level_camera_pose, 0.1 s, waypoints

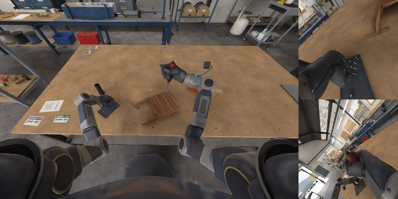R 47 325 394, -97 -4 -24, -23 -6 97, 0, tips 35 65 102, 20 38 68, 6 37 68, -9 32 65, -21 30 62. L -311 689 422, 9 99 -5, -43 0 -90, 0, tips 18 -41 105, 19 -53 107, 7 -45 63, -10 -43 56, -22 -42 51. Base. Head 0 55. Camera 699, 0 82 57, 100 0 0
R512581348403496476477494597000t500500500i500500500m500500500r500500500l500500500 L422672356509599495457500410000t500500500i500500500m500500500r500500500l500500500 B500500500 E500500

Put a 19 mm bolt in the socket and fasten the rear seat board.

R512581348403496478478494597000t499508495i501508487m501505487r499508487l500509485 L421672351510599498484500401000t500497498i500503498m500501501l501501500 E498501
